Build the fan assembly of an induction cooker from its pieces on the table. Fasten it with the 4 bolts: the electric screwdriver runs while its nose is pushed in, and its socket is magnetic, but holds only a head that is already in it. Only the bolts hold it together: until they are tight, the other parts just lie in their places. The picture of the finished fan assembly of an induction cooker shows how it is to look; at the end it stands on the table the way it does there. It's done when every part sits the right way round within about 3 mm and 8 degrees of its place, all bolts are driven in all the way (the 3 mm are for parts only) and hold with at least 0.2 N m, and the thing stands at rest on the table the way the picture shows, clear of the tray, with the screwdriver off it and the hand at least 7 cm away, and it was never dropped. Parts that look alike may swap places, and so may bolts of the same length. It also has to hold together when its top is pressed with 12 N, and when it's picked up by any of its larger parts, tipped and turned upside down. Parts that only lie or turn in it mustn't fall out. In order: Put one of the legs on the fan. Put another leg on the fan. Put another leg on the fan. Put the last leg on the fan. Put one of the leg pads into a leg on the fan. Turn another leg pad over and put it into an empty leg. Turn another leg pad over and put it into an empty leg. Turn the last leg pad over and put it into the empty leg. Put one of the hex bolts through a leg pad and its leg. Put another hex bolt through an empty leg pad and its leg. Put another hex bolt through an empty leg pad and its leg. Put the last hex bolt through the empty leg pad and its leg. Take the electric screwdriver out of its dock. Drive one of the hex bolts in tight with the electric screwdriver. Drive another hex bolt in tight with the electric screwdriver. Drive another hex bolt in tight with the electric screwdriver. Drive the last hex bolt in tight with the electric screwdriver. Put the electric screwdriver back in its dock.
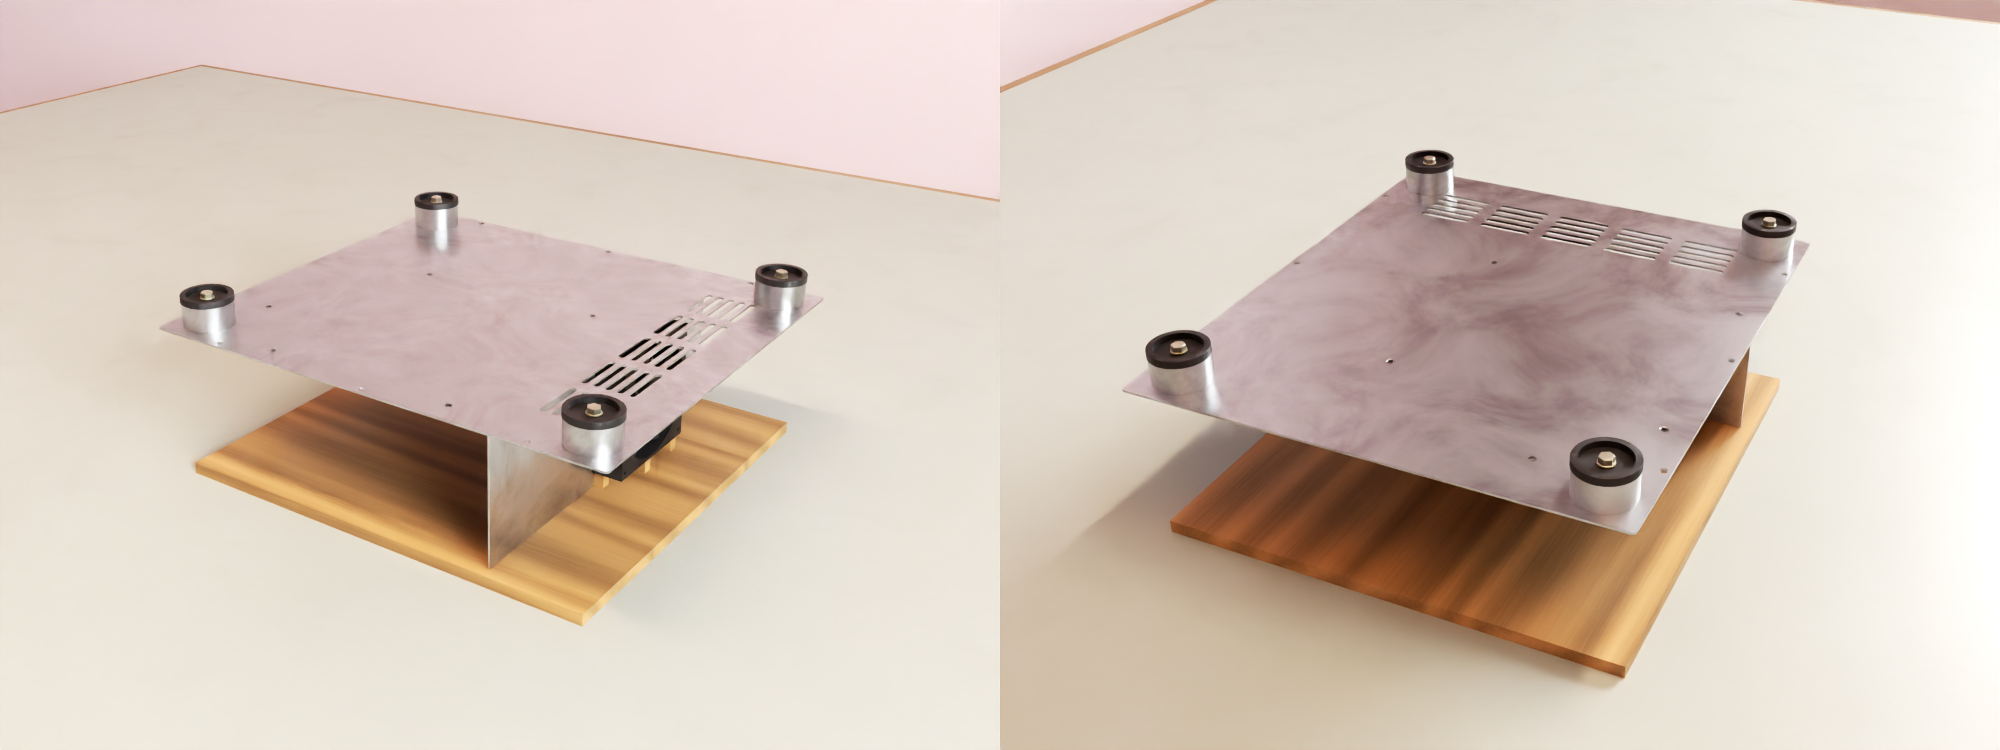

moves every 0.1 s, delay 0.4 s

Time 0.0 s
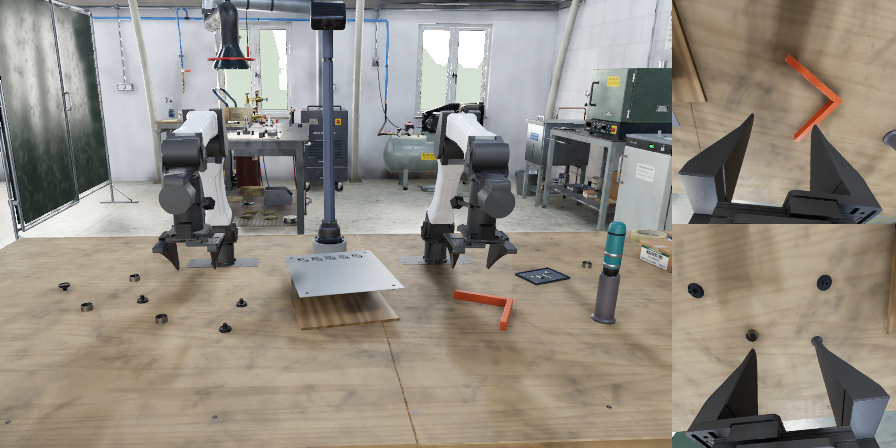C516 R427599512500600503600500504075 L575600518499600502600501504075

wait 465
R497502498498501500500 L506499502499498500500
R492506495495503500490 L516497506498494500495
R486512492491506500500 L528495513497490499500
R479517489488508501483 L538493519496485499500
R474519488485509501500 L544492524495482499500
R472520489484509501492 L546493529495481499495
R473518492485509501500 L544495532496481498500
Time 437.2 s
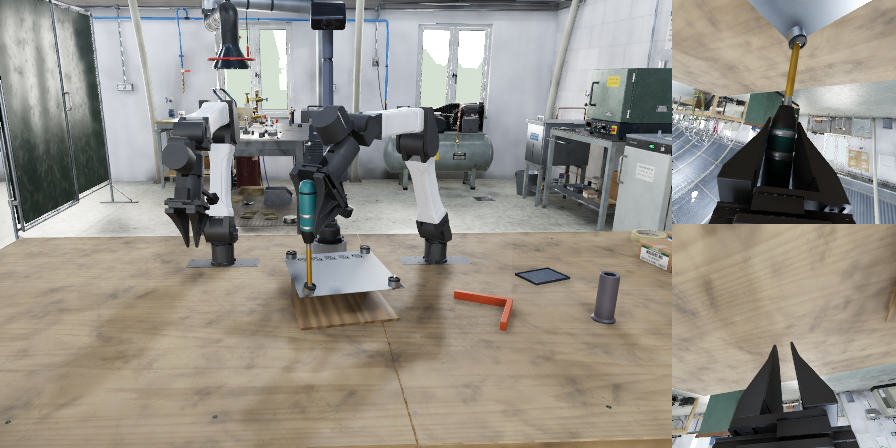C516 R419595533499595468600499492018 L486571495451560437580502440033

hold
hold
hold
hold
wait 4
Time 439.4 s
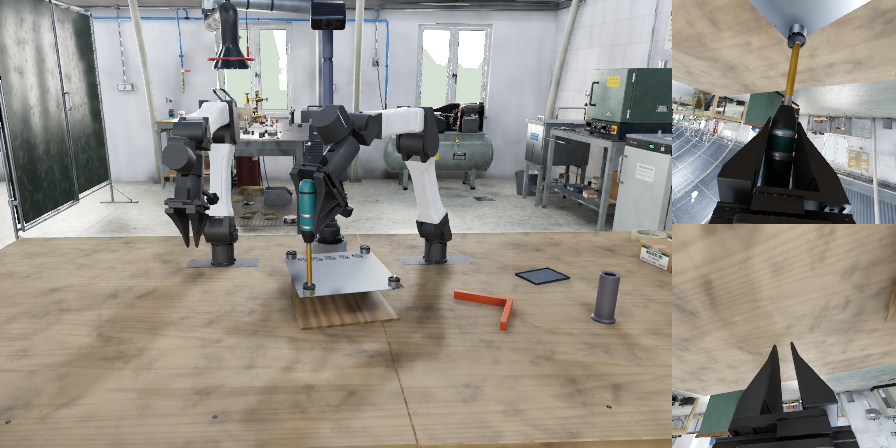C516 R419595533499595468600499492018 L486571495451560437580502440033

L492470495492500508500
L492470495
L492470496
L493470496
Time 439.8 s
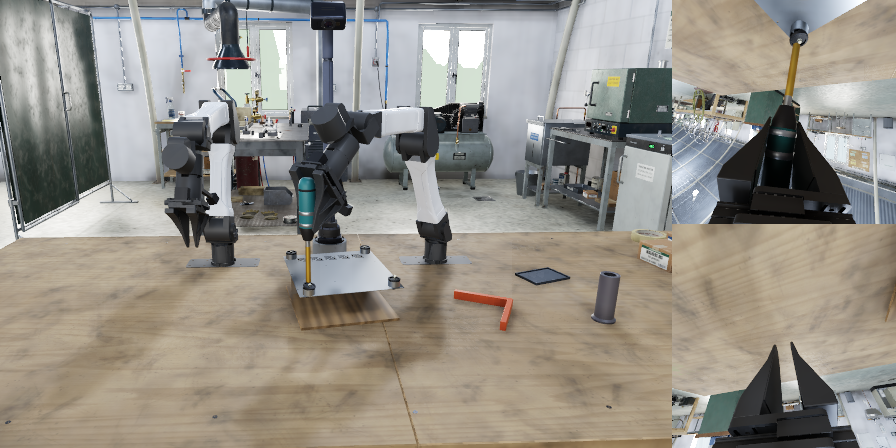C516 R419595533499595468600499492018 L486570495450559437580502440033

L493468496
L494467495
L494466495
hold
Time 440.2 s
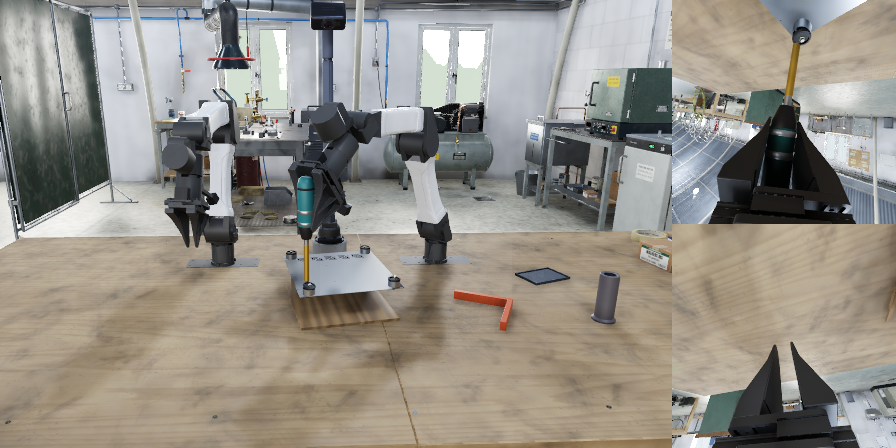C516 R419595533499595468600499492018 L485570495450559436580503440033

hold
hold
hold
hold
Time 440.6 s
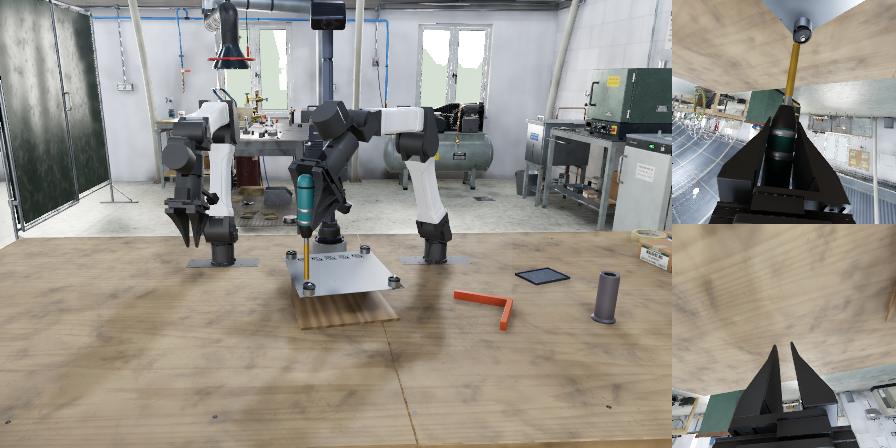C516 R419595533499595468600499492018 L485569495450559436580503440033

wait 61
L496470493493499507500
L502470489494496508500
L506469486495494510500
L510471483495492511500
L512473482496492510500
L511477484496492510500
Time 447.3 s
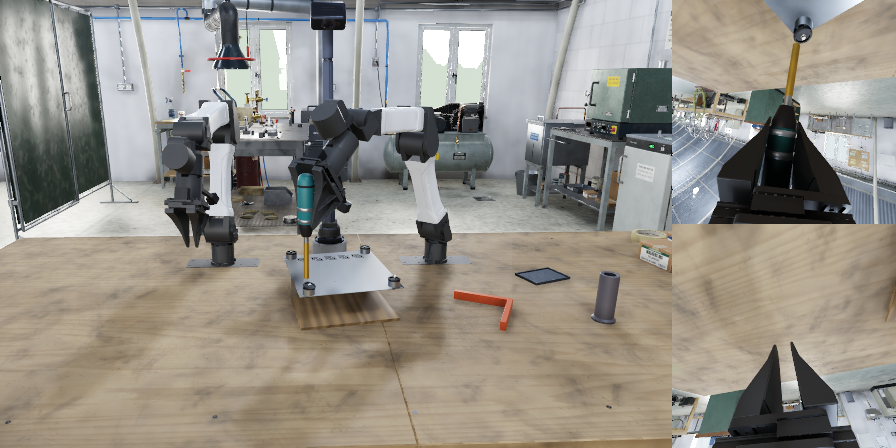C516 R419595533499595468600499492018 L486568495450559436581504441033

L510481485497492510500
L507483486497493510500
L505482487496494509500
L501482489
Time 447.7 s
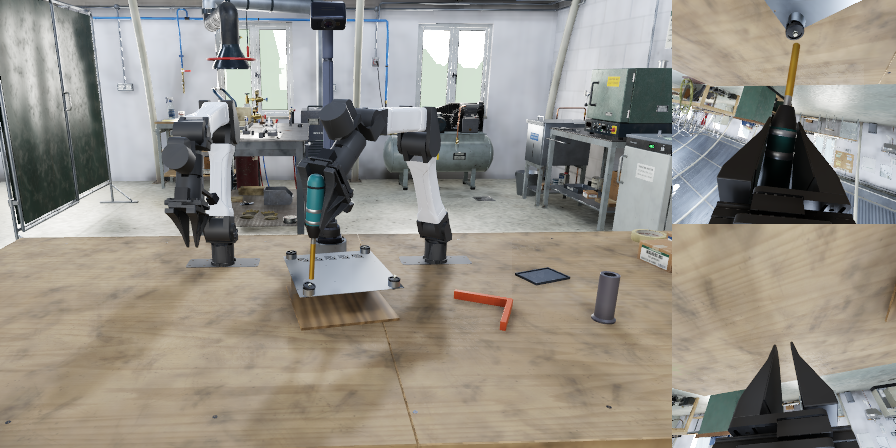C516 R419595533499595468600499492018 L491568491454559434586511450033

L498483491
L497484491493500506500
L497480491
L496476491492500506500
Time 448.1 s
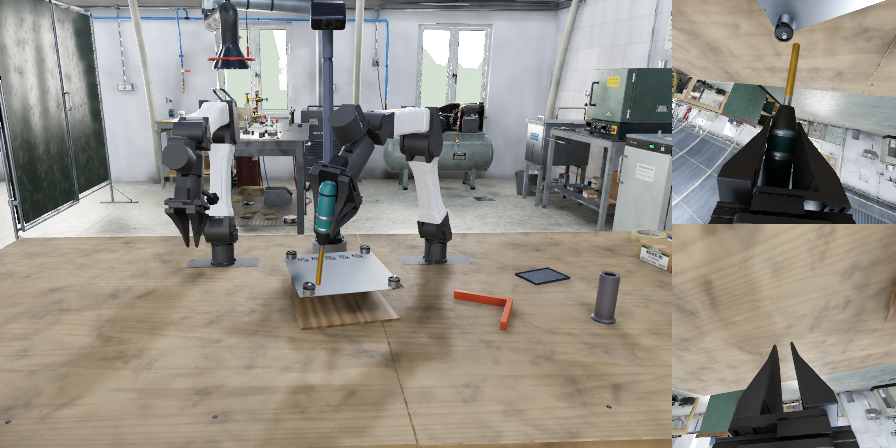C516 R419595533499595468600499492018 L495571489457561433589516457033

L495476491
L495477491
L495477491492501506500
hold
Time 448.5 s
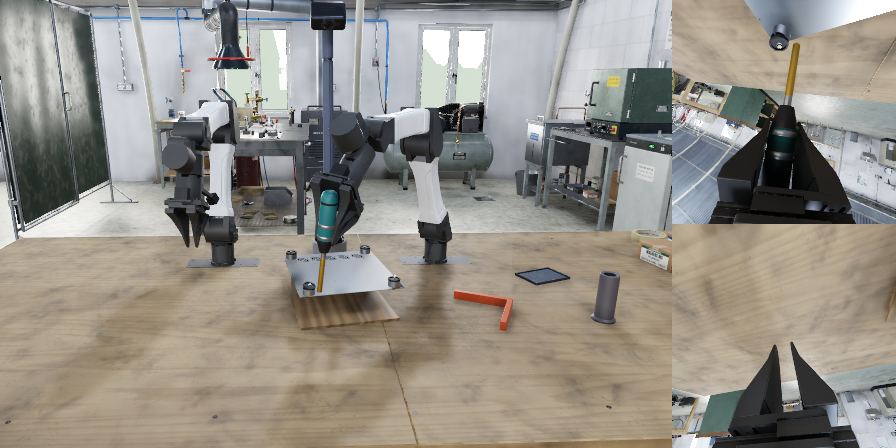C516 R419595533499595468600499492018 L495575489457562434589516457033

hold
hold
hold
hold
hold
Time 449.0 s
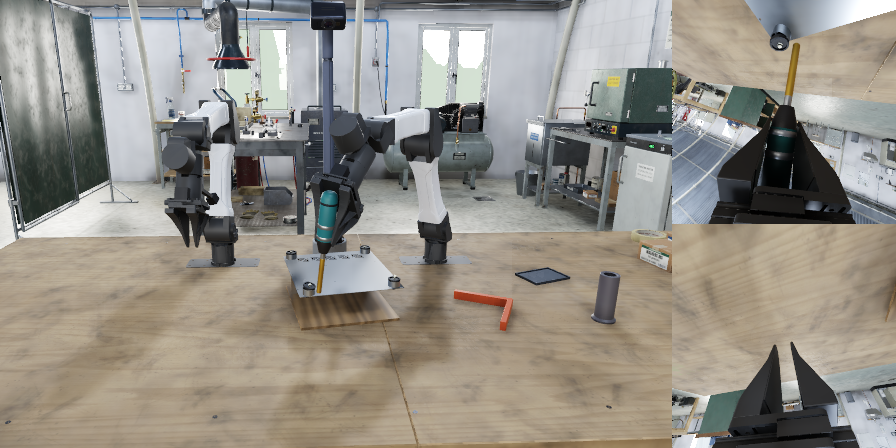C516 R419595533499595468600499492018 L495575488456562435588517456033

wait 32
L495477492493499506500
L494477492493499507500
L494478492493498507500
L494478492494498507500
L496477492
L494476493493499507500
hold
hold
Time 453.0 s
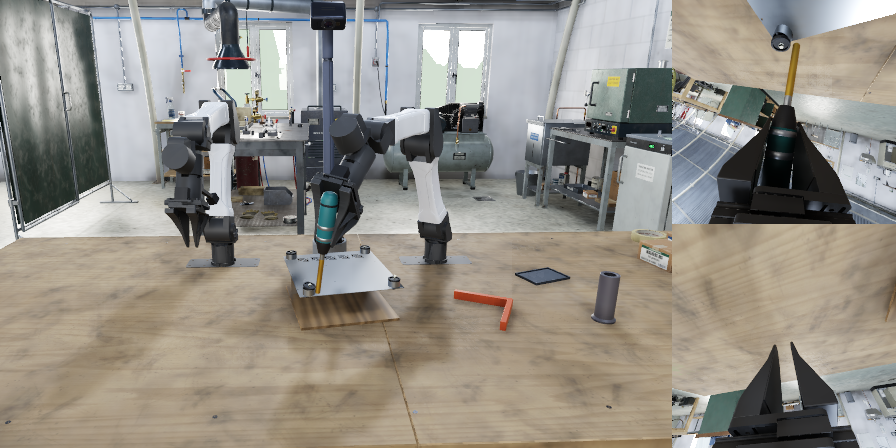C516 R419595533499595468600499492018 L495575488456561434589519458033

L495476493493499506500
L495475493
L495475492493499507500
hold
